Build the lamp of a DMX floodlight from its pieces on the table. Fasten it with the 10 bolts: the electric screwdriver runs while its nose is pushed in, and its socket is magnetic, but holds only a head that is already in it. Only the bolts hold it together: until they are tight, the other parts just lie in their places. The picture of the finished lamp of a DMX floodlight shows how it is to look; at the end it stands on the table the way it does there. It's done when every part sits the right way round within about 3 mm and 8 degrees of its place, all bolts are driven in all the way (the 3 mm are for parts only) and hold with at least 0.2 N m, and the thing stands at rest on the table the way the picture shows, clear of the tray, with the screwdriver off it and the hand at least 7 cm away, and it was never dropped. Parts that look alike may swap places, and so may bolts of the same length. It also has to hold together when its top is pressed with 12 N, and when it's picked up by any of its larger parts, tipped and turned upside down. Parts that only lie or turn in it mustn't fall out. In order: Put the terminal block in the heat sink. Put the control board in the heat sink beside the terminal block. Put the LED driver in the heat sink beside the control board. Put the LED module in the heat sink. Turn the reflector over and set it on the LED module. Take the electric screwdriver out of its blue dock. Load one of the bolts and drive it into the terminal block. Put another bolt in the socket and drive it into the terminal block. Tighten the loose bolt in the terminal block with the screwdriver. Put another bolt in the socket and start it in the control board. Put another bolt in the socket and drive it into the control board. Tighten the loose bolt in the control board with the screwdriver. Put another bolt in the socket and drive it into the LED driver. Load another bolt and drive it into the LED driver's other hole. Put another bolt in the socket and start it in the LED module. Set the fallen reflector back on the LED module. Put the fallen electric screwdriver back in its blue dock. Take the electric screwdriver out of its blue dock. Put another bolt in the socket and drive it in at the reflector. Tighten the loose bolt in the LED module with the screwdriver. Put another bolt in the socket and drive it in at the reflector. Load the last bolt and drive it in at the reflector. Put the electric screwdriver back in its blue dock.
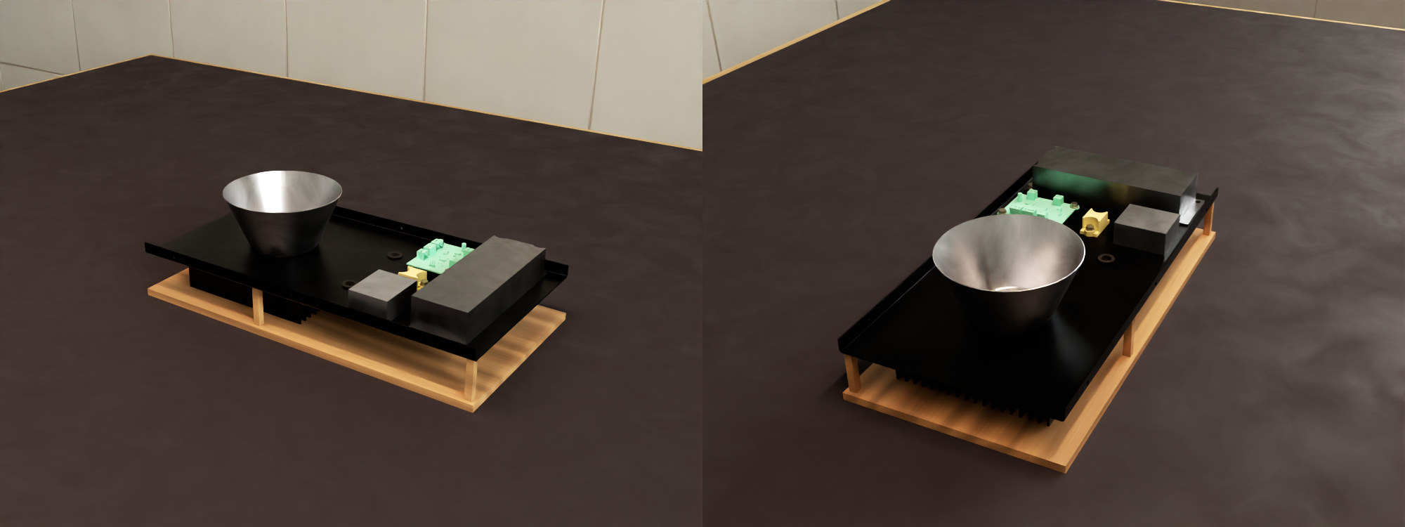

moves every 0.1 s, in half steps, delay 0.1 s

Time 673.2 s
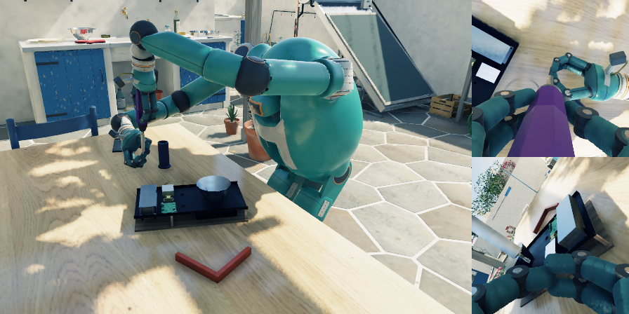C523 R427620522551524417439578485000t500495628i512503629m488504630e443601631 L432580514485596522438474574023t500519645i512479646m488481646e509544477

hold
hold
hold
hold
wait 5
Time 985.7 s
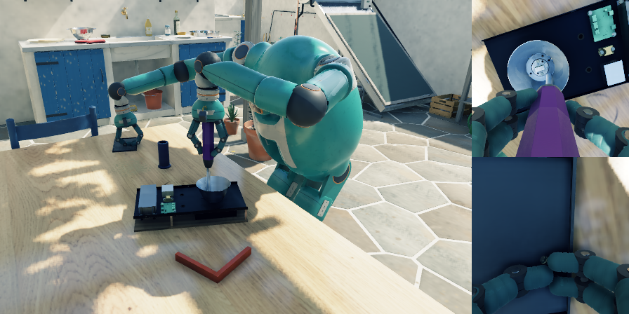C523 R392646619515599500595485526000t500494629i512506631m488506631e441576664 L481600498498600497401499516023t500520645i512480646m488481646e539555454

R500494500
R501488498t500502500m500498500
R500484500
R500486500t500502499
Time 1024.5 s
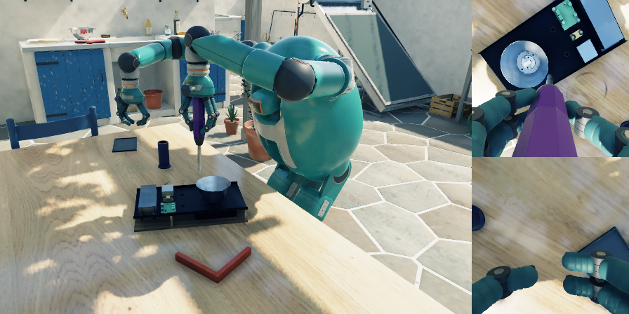C523 R404614591501600500407500537020t500481629i512518631m488518631e435551658 L474585503498600497409500541023t500520645i512480646m488481646e529542460

R479500489500444500500 L448498590
R480500490500448500500 L447496589
R483500489499454502500 L449496589
R488502490499466502500 L448498590501500503500
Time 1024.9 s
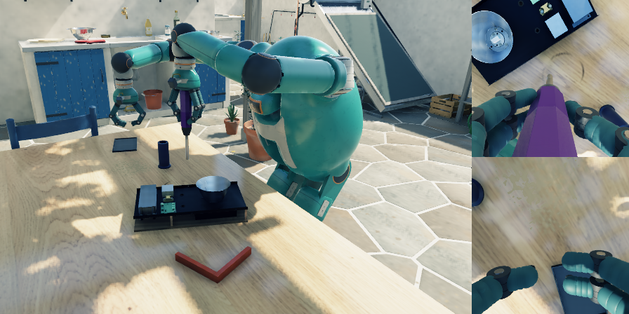C523 R399614588501600500400501492020t500481629i512518631m488518631e434553654 L461584524498600497409500541023t500520645i512480646m488481646e513541473

R492500495500478500500 L448498590
R496500499500488500500e499494494 L448500590
R498500499 L447500589
L447498589
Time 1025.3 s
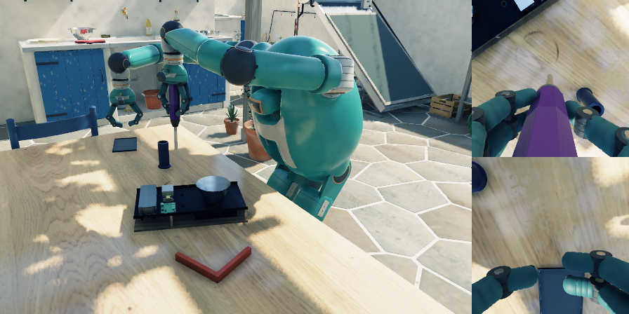C523 R397614586501600500403501474020t500481629i512518631m488518631e433553652 L451584541497600497409499541023t500520645i512480646m488481646e501540491

L449498589499500502500
L453496584
L459496574
L471502552
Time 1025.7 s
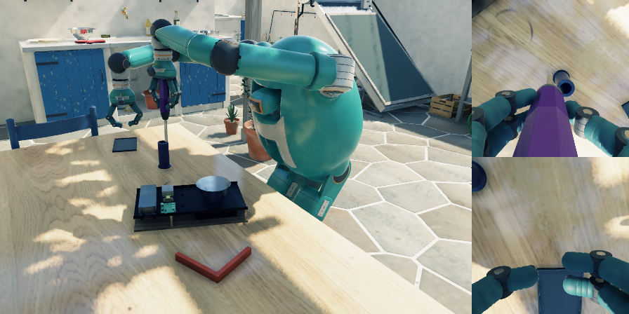C523 R397614586500600500404500473020t500481629i512518631m488518631e433553652 L438584562497600496409499541023t500520645i512480646m488481646e494538514

L482506531
L492506512
hold
hold
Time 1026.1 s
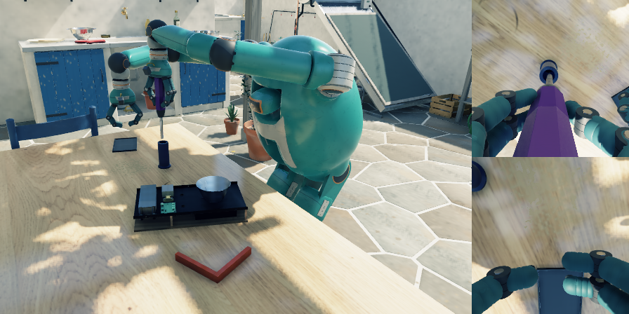C523 R397614586500600500404500473020t500481629i512518631m488518631e433553652 L434586570497600496409499541023t500520645i512480646m488481646e492538525

hold
hold
hold
hold
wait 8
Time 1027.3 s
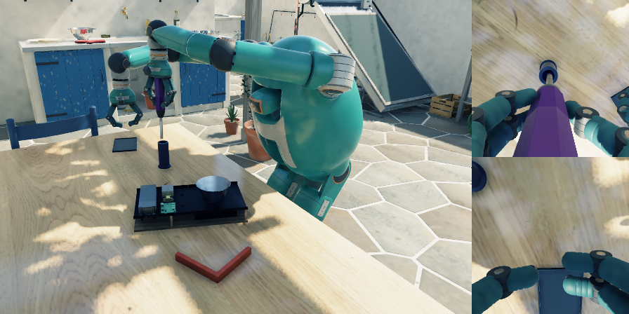C523 R397614586500600500404500473020t500481629i512518631m488518631e433553652 L434586570497600496409498541023t500520645i512480646m488481646e492538524

L500506500
L500516500501500498500
L500528500
L500538500501500496500
L500548500
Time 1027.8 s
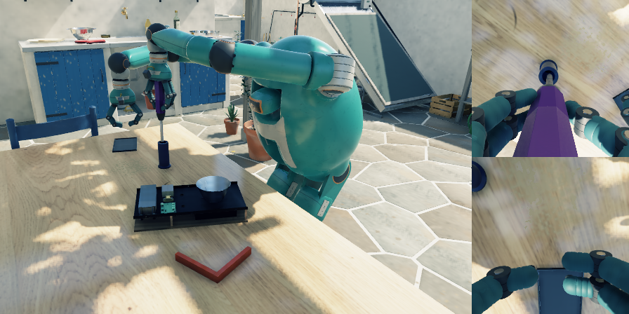C523 R397614586500600500404500473020t500481629i512518631m488518631e433553652 L434588570497600497409499541023t500520645i512480646m488481646e492540524

L500556500
L502558501
L503554499
L500540500
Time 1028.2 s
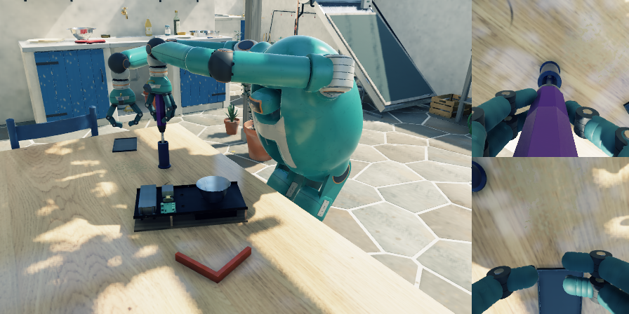C523 R397614586500600500404500473020t500481629i512518631m488518631e433553652 L434601570499600497409501541023t500520645i512480646m488481646e491547523

L500526500
L500512500
hold
Li500514495
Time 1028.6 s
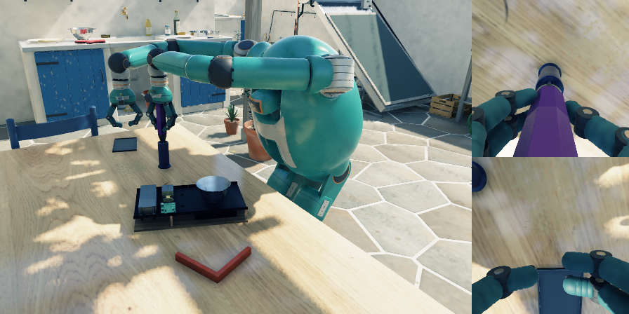C523 R397614586500600500404500473020t500481629i512518631m488518631e433553652 L434608570499600497409500541023t500520645i512480646m488481646e491550523

hold
hold
hold
hold
hold
hold
hold
hold
hold
hold
hold
Lt500486494
hold
hold
Lt500485494
hold
Lm500511496
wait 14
L500500500
L500504500
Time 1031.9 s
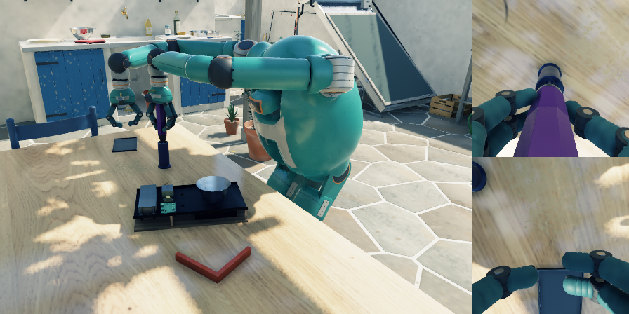C523 R397614586500600500404500473020t500481629i512518631m488518631e433553652 L434608570499600497409500541023t500520645i512480646m488481646e491550523

L500510500
L500512500
L500512500
L500510500
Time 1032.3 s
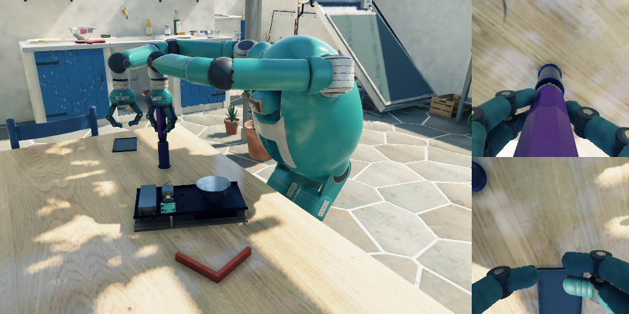C523 R397614586500600500404500473020t500481629i512518631m488518631e433553652 L434610570499600497409500541023t500520645i512480646m488481646e491552523

L500508500
hold
hold
hold
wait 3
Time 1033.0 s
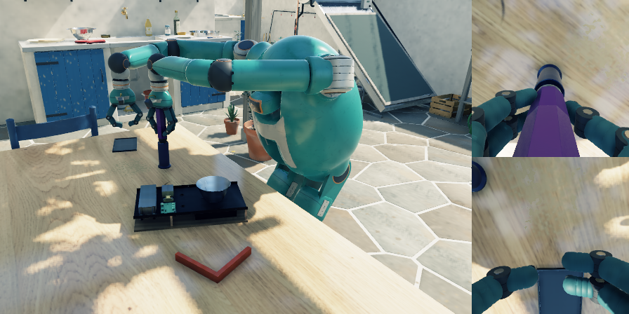C523 R397614586500600500404500473020t500481629i512518631m488518631e433553652 L434612570499600497409500541023t500520645i512480646m488481646e491553523

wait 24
Li500515494
hold
hold
L500500500t500491497i500509497m500507498
Lt500498500i500501500m500501500
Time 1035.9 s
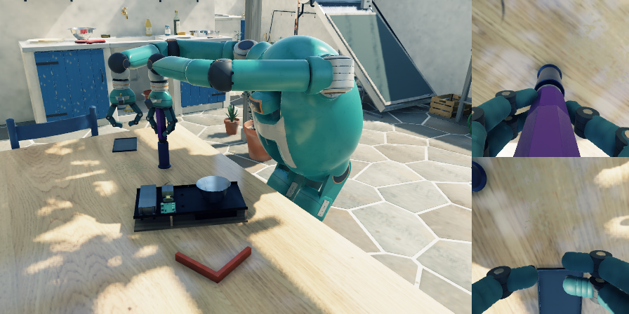C523 R397614586500600500404500473020t500481629i512518631m488518631e433553652 L434612570499600497409500541022t500520645i512480646m488481646e491553523

Lt500501500i500499500m500499500
Lt500502500i500497500m500497500
Lt500503500i500496500m500496500
Lt500507500i500494500m500493500
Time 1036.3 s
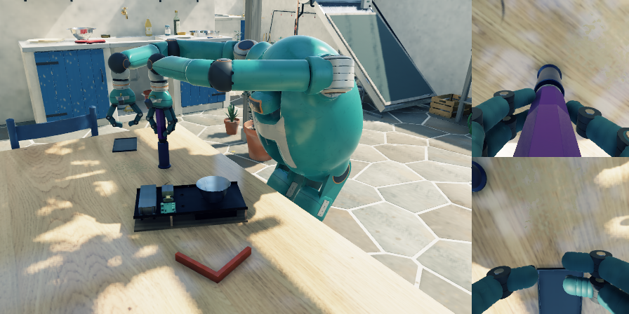C523 R397614586500600500404500473020t500481629i512518631m488518631e433553652 L434612570499600497409500541027t500522645i512477646m488479646e491553523

Lt500515500i500484500m500483500
Lt500519500i500481501m500480501
Lt500515500i500486501m500485501
Li500493500
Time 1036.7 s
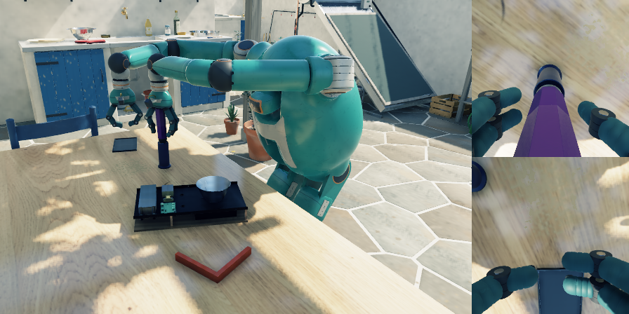C523 R397614586500600500404500473020t500481629i512518631m488518631e433553652 L434612570499600497409500541054t500535646i512465647m488465646e491553523

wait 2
Li500499500
hold
L500496500
L500486500
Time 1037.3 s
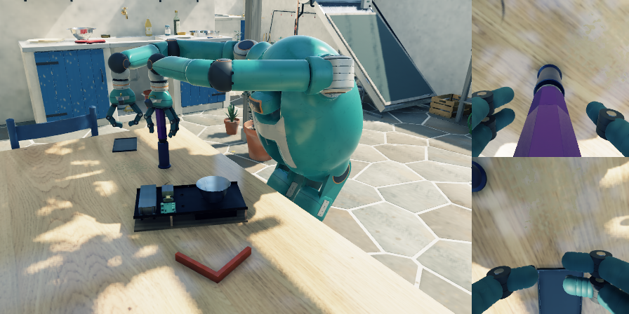C523 R397614586500600500404500473020t500481629i512518631m488518631e433553652 L434612570499600497409500541069t500544646i512457647m488458647e491553523

L500470500
L501450503
L501434503
L501426503
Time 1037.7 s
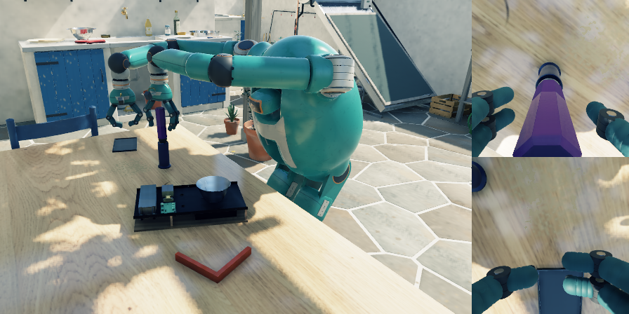C523 R397614586500600500404500473020t500481629i512518631m488518631e433553652 L434604570499600497409500541069t500544646i512457647m488458647e491549523

L501424503
L501426503
L502436501
L502454501
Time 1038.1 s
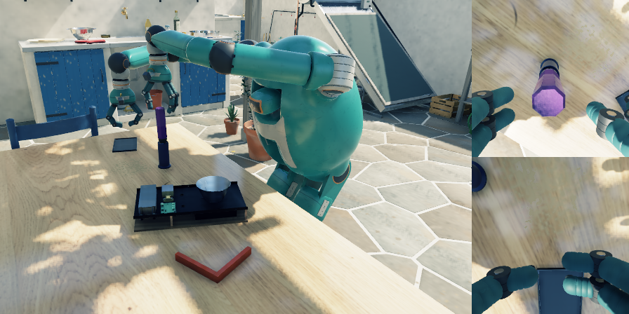C523 R397614586500600500404500473020t500481629i512518631m488518631e433553652 L434588571499600497409500541069t500544646i512457647m488458647e492540525

L500474500
L500488500
hold
hold
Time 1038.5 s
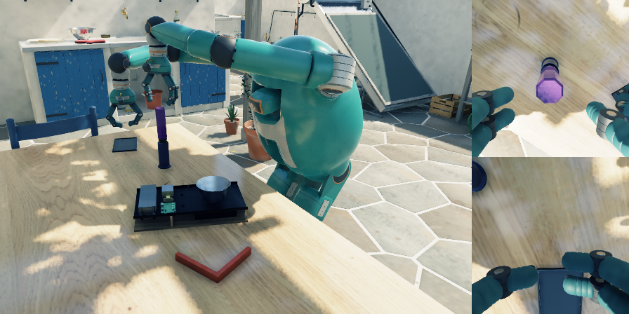C523 R397614586500600500404500473020t500481629i512518631m488518631e433553652 L434583571499600497409500541069t500544646i512457647m488458647e492536526

hold
hold
hold
hold
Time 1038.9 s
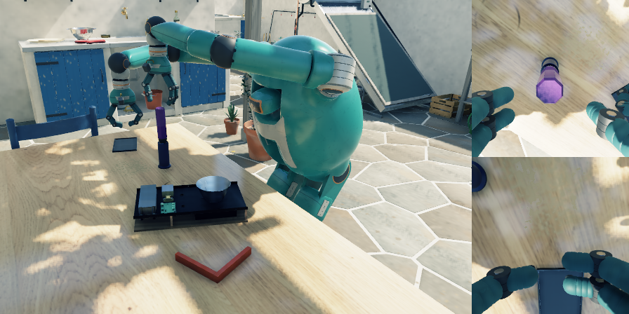C523 R397614586500600500404500473020t500481629i512518631m488518631e433553652 L434583571499600497409500541069t500544646i512457647m488458647e492536526

hold
hold
hold
hold
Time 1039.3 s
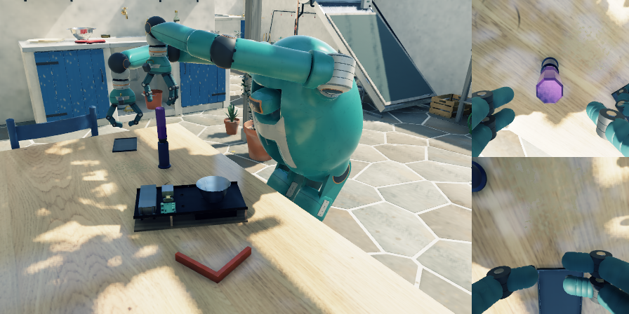C523 R397614586500600500404500473020t500481629i512518631m488518631e433553652 L434583571499600497409500541069t500544646i512457647m488458647e492536526

done
